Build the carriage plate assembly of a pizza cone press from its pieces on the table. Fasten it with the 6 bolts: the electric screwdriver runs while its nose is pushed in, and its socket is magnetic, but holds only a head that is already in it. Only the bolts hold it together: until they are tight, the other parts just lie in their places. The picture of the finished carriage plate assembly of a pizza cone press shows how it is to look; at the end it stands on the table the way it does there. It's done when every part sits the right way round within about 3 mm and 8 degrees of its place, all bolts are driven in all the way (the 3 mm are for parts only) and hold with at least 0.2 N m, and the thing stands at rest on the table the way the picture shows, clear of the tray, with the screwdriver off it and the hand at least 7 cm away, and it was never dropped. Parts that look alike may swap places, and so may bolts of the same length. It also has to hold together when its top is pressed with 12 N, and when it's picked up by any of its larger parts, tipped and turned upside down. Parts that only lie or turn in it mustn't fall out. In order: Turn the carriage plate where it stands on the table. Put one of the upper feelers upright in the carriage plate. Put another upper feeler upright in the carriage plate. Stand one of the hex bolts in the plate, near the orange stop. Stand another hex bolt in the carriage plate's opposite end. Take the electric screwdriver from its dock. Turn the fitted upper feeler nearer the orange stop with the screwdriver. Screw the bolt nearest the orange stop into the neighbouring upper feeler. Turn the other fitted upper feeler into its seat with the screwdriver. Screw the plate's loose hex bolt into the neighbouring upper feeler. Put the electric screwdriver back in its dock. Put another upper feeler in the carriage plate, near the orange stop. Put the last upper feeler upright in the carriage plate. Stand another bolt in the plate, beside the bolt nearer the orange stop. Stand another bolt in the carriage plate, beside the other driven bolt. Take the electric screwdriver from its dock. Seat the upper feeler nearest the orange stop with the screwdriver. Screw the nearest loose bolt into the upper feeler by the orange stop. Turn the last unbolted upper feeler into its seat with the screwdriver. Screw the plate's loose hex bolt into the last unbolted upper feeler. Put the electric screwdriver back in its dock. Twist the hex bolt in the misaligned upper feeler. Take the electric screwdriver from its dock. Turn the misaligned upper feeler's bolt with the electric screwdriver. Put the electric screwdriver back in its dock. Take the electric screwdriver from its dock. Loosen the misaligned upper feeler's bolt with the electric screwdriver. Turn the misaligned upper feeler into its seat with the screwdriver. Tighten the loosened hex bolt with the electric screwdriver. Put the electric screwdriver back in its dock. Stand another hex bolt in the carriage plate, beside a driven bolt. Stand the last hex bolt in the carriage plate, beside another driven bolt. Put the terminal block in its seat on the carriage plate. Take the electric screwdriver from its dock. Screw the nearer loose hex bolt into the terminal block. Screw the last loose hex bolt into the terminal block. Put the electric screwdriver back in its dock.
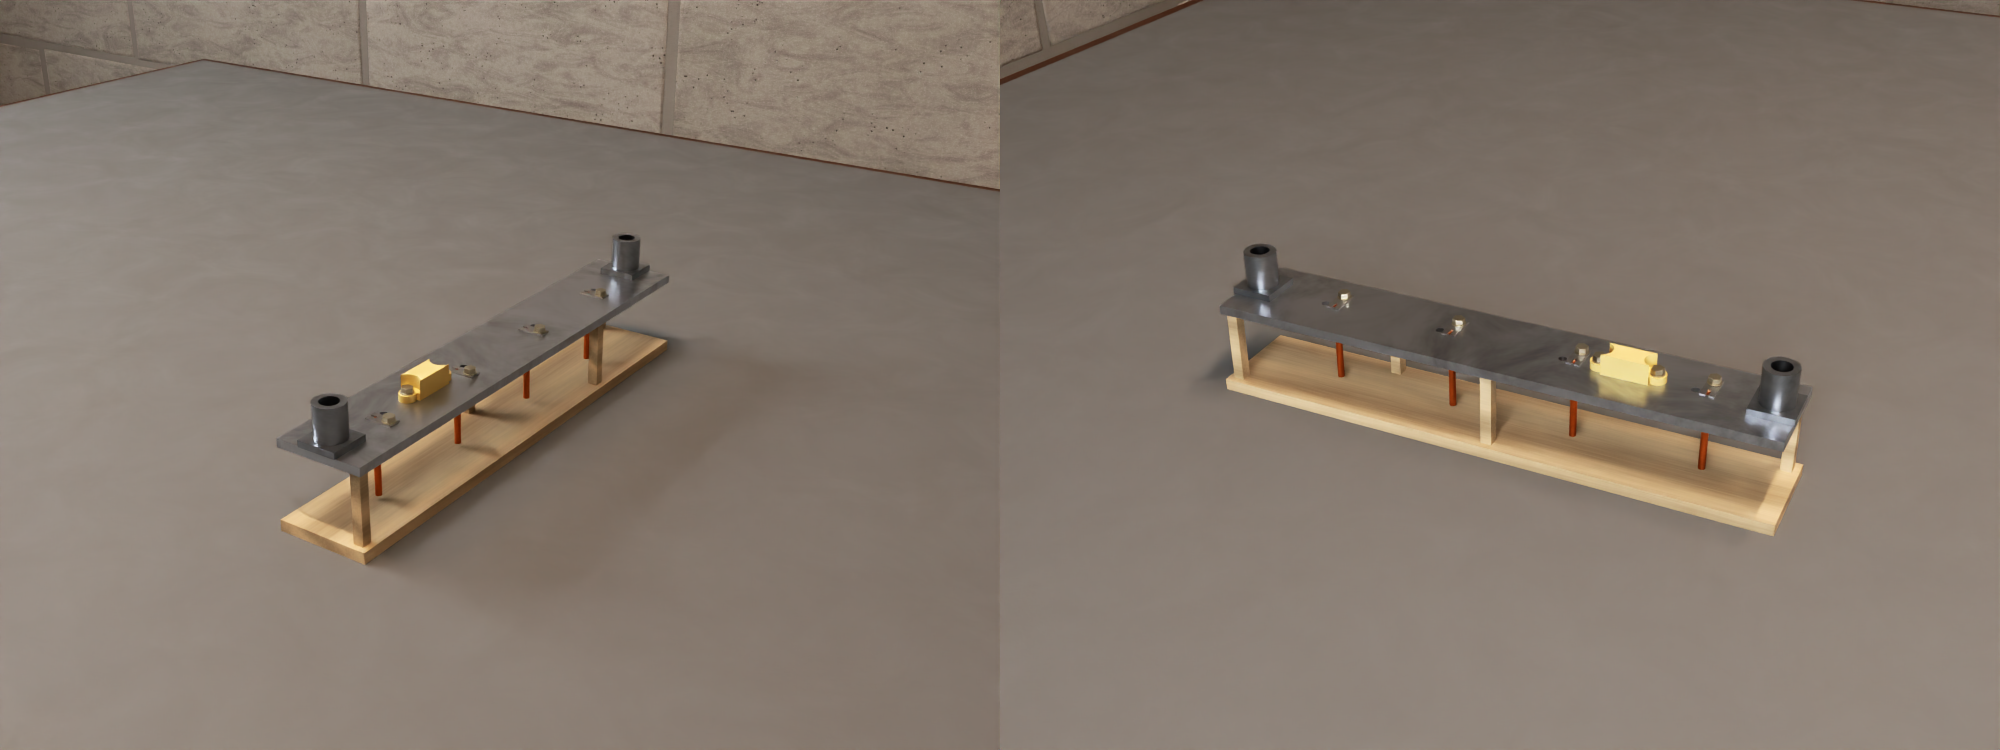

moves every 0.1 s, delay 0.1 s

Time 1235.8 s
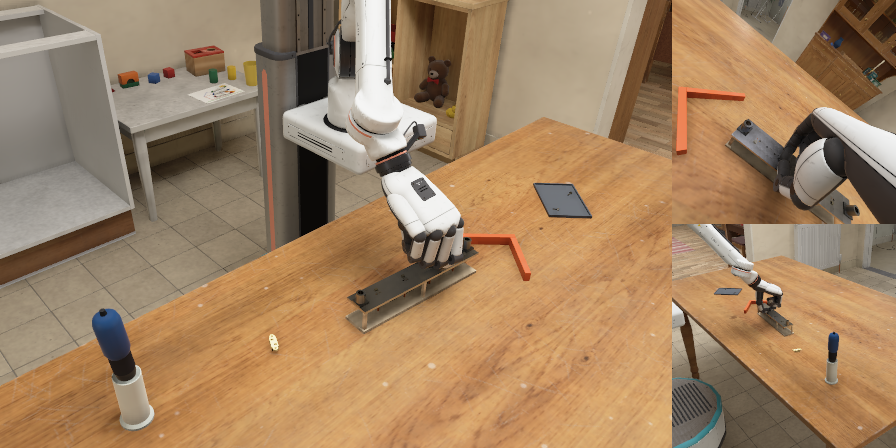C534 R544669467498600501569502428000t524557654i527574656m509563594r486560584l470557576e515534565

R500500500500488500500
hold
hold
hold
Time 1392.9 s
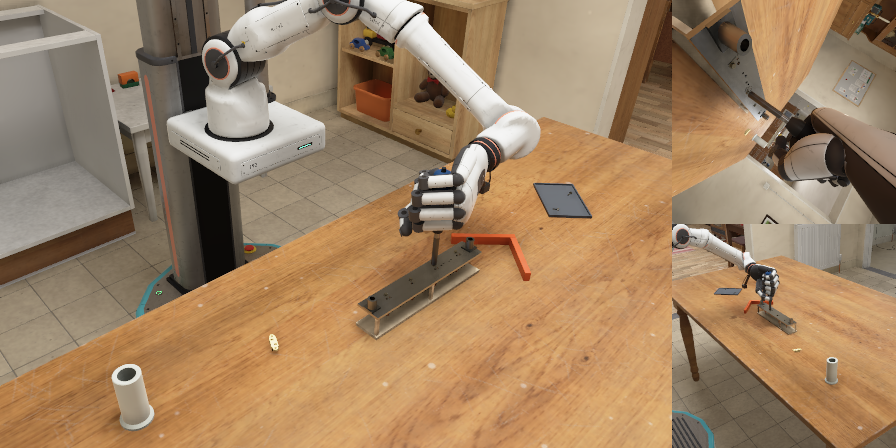C534 R524639467401516494508515402000t549592645i529560590m507556592r486551585l469549581e506567553

R499500500
R499500500
R499500500
hold
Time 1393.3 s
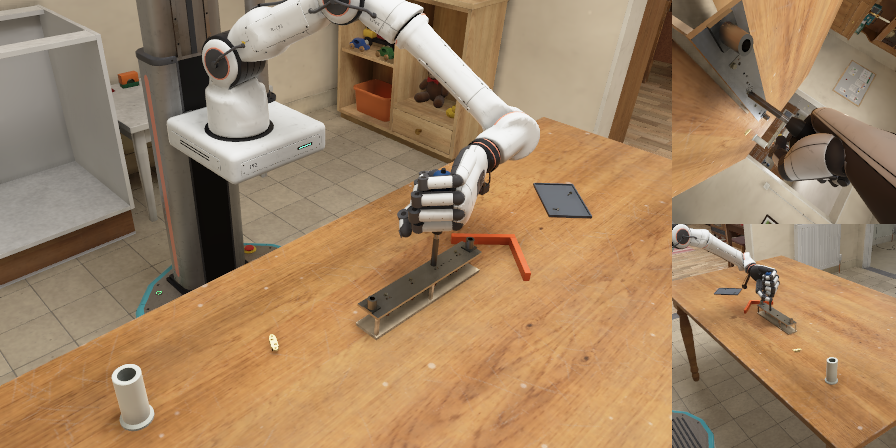C534 R524639467401516494508515402000t549592645i529560590m507556592r486551585l469549580e506567553

Rm500510494
hold
R500500501
hold
R499499501
hold
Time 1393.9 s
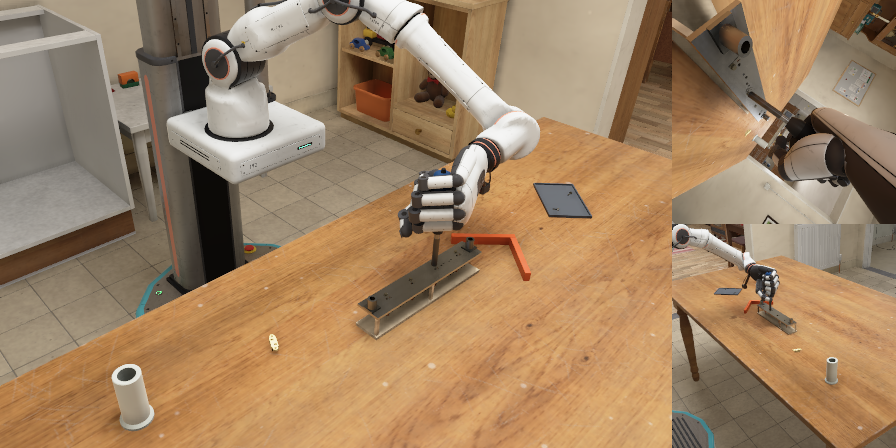C534 R524639467402517494509515402000t549592645i529560590m508556592r486551585l469549580e506567553

R498499500
hold
hold
R498499500
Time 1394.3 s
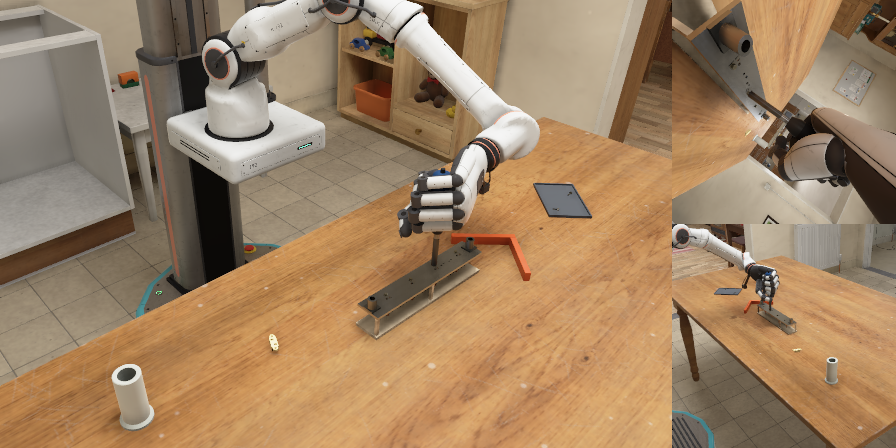C534 R524639467402517494509515402000t549592645i529560590m508556592r486551585l469549580e505567553

R498499499
hold
hold
R500500501
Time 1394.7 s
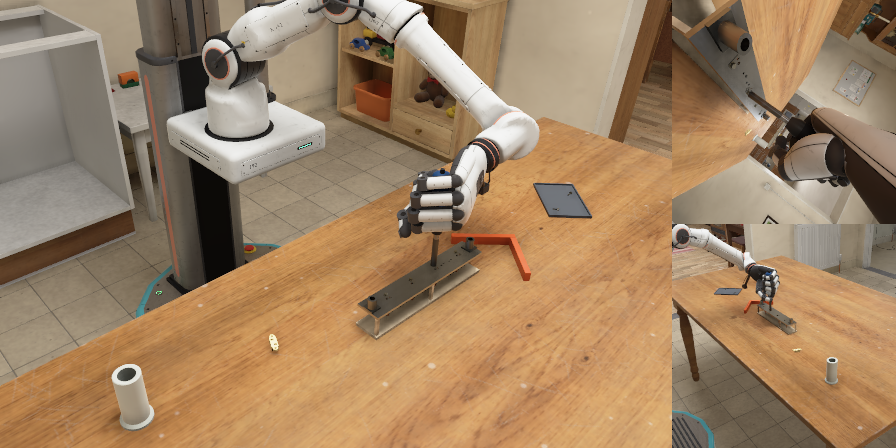C534 R524639466402517494509515402000t549592645i529560590m508556592r486551585l469549580e505567553

hold
R499499501l499506492
Rr500509493
R499499500
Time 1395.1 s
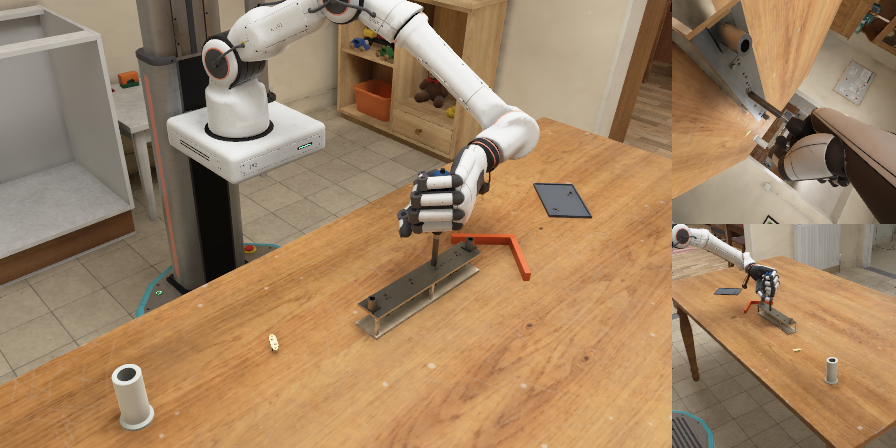C534 R524639467402517494509515402000t549592645i529560590m508556592r486551585l469549580e505567553

hold
hold
hold
Rr499509494
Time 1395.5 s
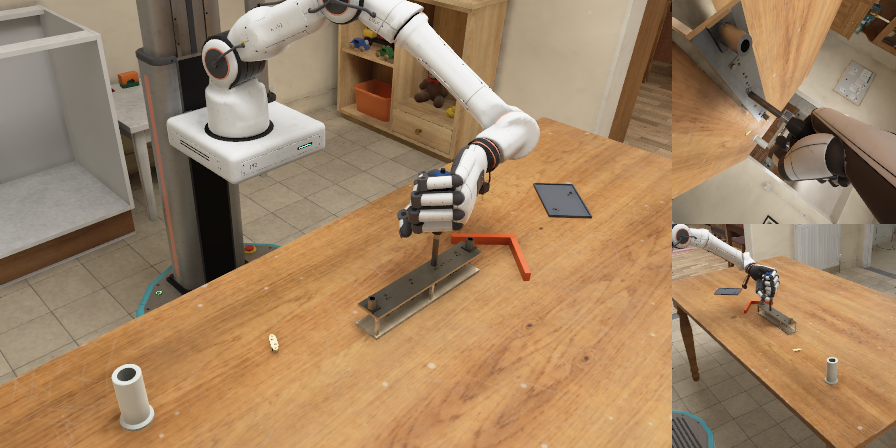C534 R524639466402517494509515402000t549592645i529560590m508556592r487551585l469549580e505567553

R499499499500498500500l500507492
R499499496500491500500
R500499492500485500500r498509494
R500499491500482499500
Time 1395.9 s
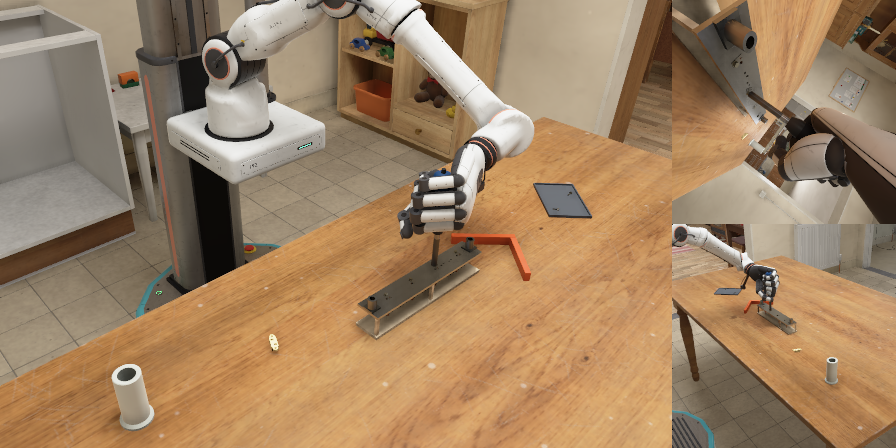C534 R524639465402516485517516403000t549592645i529560590m508556592r487551585l469549580e504565554

R501499490500481499500l500507493
R501499490500481499500
R502499490500481499500i501505494
R503499490500481499500
